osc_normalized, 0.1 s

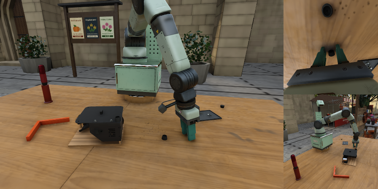R 389 294 15, -8 17 -98, -89 -45 0, 34. Camera 934 229 353, -92 -21 -32, -22 97 0

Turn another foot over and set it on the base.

[0.000, 0.000, 0.000, 0.000, 0.000, 0.000, 0.99]
